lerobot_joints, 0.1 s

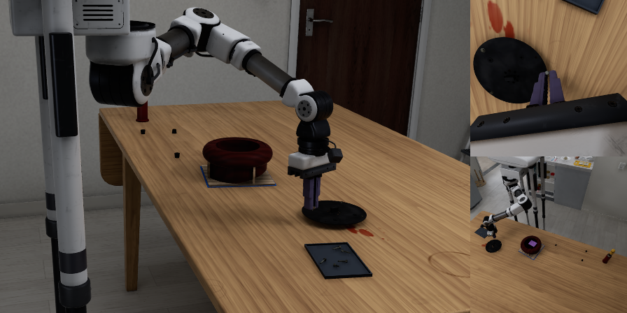R joints -54 102 109 120 88 65 5, 661 -22 815, 2 -4 -100, -93 -37 0, 6. Torso joints 631. Base. Camera 18 -1278 1347, 33 90 -29, 94 -33 3
{"j1.pos": -54.2, "j2.pos": 101.9, "j3.pos": 109.1, "j4.pos": 119.6, "j5.pos": 88.4, "j6.pos": 65.3, "j7.pos": 5.2, "grip.pos": 6, "t1.pos": 631.3, "forward.pos": 0.0, "left.pos": 0.0, "turn_left.pos": 0.0}

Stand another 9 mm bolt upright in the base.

{"j1.pos": -61.3, "j2.pos": 100.0, "j3.pos": 108.6, "j4.pos": 120.9, "j5.pos": 90.2, "j6.pos": 59.8, "j7.pos": 3.8, "grip.pos": 3, "t1.pos": 631.3, "forward.pos": 0.0, "left.pos": 0.1, "turn_left.pos": 0.0}
